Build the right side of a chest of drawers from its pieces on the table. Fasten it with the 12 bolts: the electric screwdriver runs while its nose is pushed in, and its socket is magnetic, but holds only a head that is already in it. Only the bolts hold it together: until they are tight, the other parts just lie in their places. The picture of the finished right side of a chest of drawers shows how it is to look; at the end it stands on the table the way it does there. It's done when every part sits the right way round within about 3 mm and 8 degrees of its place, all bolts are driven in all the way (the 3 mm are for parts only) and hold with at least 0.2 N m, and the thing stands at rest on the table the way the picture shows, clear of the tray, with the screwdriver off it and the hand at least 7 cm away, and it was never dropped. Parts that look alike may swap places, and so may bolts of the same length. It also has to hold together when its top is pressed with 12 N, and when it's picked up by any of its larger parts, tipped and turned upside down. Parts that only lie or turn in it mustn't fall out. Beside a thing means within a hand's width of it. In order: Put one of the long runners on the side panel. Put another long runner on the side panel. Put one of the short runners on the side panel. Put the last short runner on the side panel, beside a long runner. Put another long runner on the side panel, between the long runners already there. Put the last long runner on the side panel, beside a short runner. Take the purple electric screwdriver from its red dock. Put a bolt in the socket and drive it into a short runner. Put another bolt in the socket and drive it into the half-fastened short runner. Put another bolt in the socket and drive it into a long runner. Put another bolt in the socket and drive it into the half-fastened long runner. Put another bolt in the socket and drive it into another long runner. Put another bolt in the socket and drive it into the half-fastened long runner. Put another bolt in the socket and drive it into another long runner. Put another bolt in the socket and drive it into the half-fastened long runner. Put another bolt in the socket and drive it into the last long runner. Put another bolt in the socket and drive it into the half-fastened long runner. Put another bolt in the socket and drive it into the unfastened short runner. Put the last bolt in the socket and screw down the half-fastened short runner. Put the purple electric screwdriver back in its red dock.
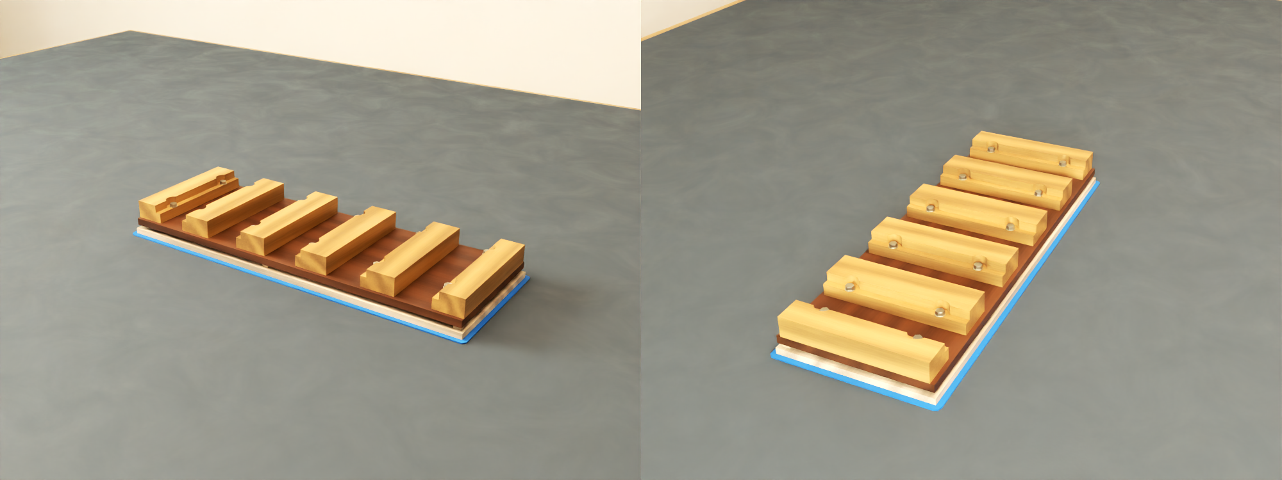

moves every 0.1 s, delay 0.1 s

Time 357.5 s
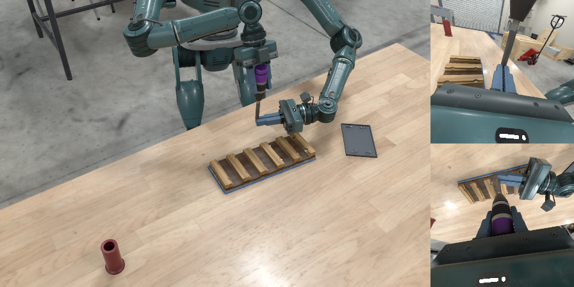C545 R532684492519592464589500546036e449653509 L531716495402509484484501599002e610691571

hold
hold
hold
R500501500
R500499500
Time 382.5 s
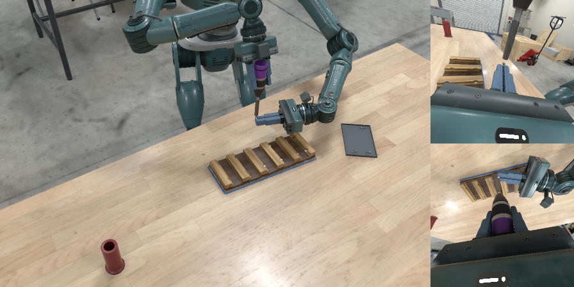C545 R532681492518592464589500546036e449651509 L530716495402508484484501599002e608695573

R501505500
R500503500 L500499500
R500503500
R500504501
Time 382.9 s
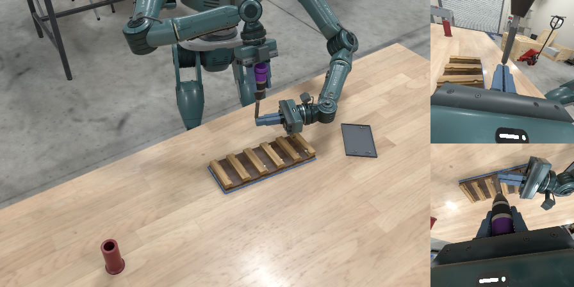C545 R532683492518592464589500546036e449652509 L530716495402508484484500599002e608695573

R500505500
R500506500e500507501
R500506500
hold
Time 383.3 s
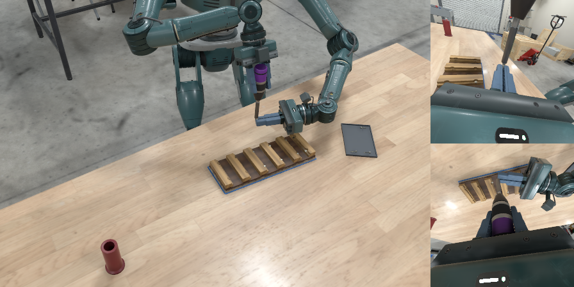C545 R532684492518592464589500546036e449653509 L531716495402509484484501599002e608694573

hold
R500503500500500500500
hold
R499501500
R499499500
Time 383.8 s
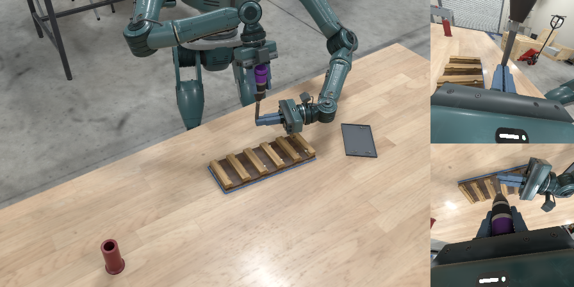C545 R532684492519592464589500546036e449653509 L530716495402509484484501599002e608694572

R499499500
R499499500
hold
hold
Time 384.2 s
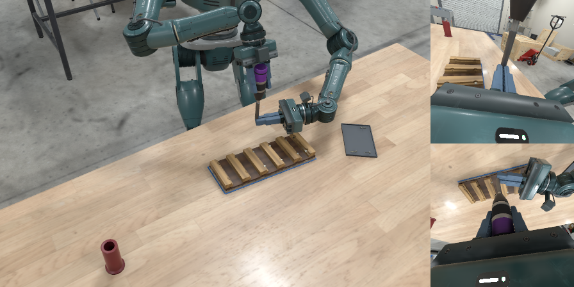C545 R532683492519592464589500546036e449653509 L530716495402508484484501599002e608694572

hold
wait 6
L501500500500500500510
hold
hold
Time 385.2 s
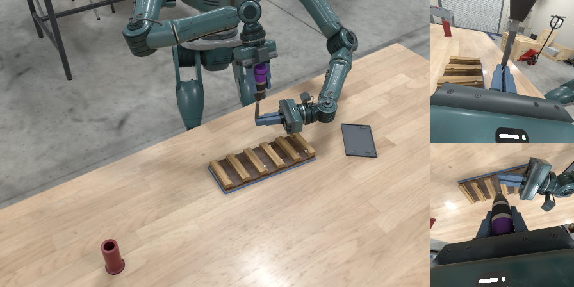C545 R532684492519592465589500546036e449653509 L530716495402508484484501599008e608694572

hold
R500497500 L501500501
R500494500 L504500501
R499492499 L509500501502500500500
R496492495499500499500 L515501501506499498505
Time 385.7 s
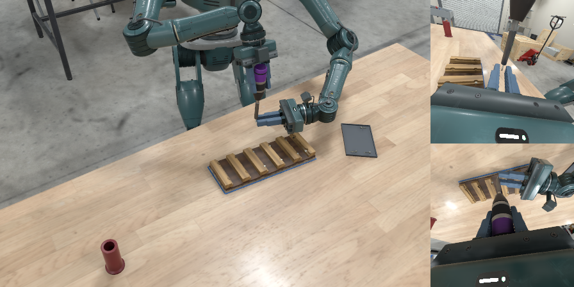C545 R532683492518592464589500546036e449653509 L531716495402508484484501599012e608694573

R490495488 L521501500512498496500
R484502480498499499500 L525502499520497493500
R479510474497499498500 L527504497528496491497
R476519470496499498500 L528505496534493488500
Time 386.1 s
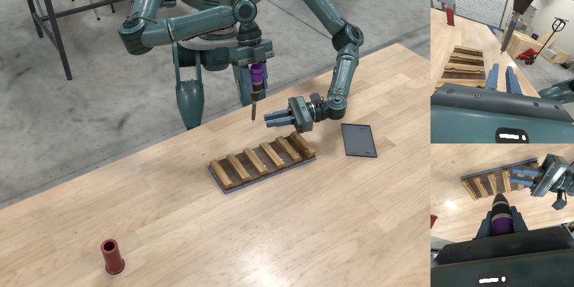C545 R528682487519591463589500546036e445652510 L539716496403516483481485597017e613689574

R475524470496499498500 L529505496536490487500
R478525475 L530505496537487486500
R484522482498500499500 L530506496537484486500
R492518490 L531506496535482486500
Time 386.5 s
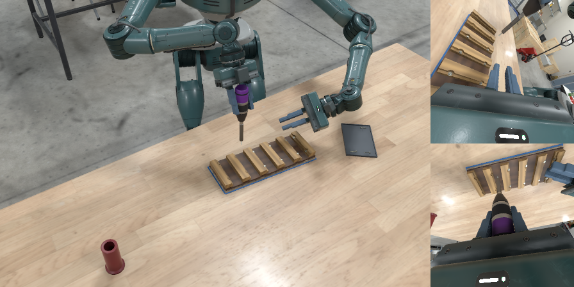C545 R518691475522589459588500548036e433657512 L551718494410541485463445575014e619677571

R497514496 L531506497534480486500
R499508499 L531505497533478486500
R499503500 L531505496531476486500
L531505496529474485500e501473491
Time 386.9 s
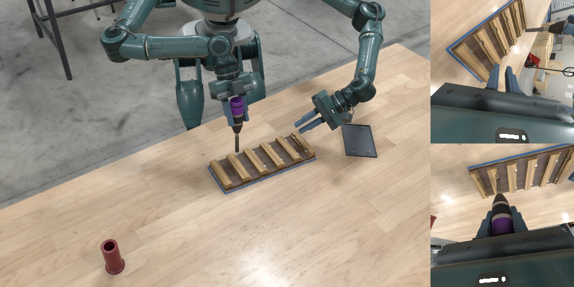C545 R516698472523588458588500548036e431660513 L564720492424564488436429527014e623666569

L531505495527472485500
L531504495525471485500
L531505496524469484500
L532504496522468484500
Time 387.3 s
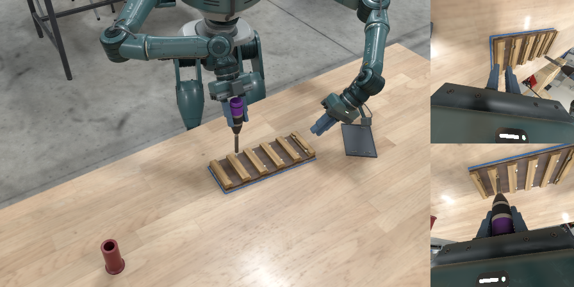C545 R516698472523588458588500548036e431660513 L576722490443582491422443472014e623656566

R500499500 L532504496519467484500
L533503496517465483500
L533503497514464483500
L533502497512464483500
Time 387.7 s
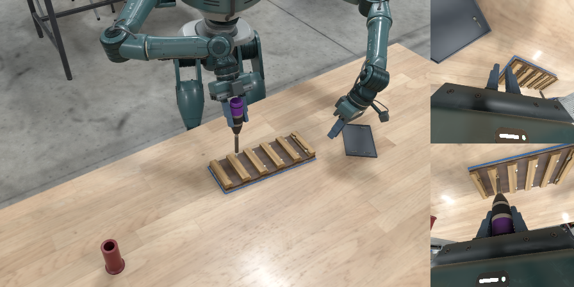C545 R516698472523588458588500548036e431660513 L590724488467594495439475425014e620649562

L531503497509466484500
L526504497506470485500e489489489
L521507498504476488500
L514509498502483492500
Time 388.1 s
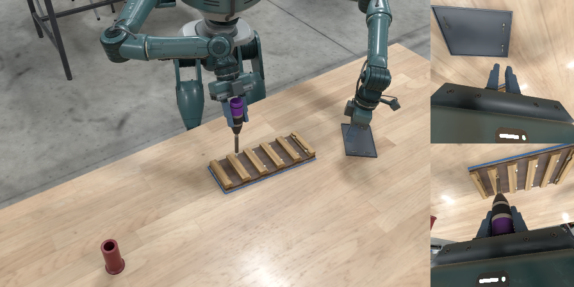C545 R516698472523588458588500547036e431661513 L602725486491600498478496402014e617644558

L508509499501490495500
L503509501
L500505500
L500503500
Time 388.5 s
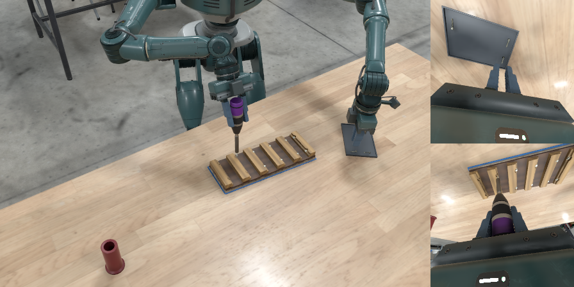C545 R516698472523588458588500548036e431661513 L607729486500600500495500400014e614644556

hold
hold
hold
hold
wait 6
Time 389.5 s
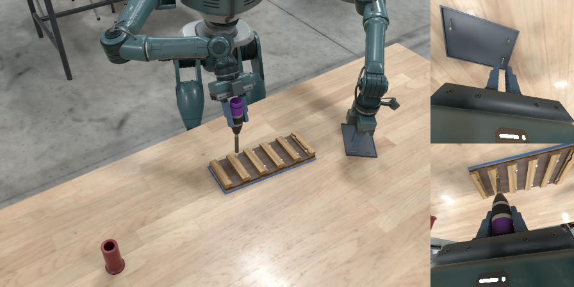C545 R516698472523588458588500548036e431661513 L607730486500600500495500400014e614645556

hold
hold
hold
hold
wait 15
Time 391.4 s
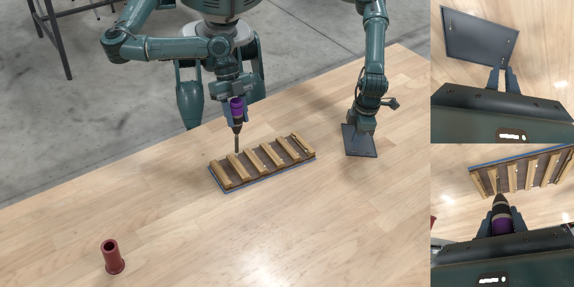C545 R516698472523588458588500548036e431661513 L607730486500600500495500400014e614645556

hold
hold
hold
hold
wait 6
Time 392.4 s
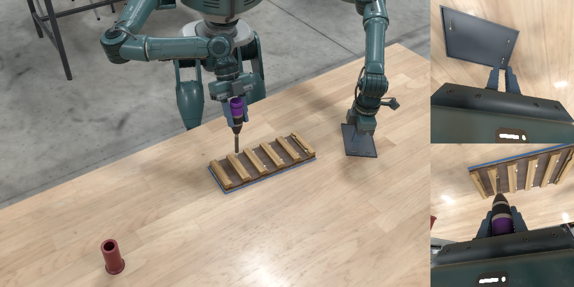C545 R516698472523588458588500548036e431661513 L607730486500600500495500400014e614645556

hold
hold
hold
hold
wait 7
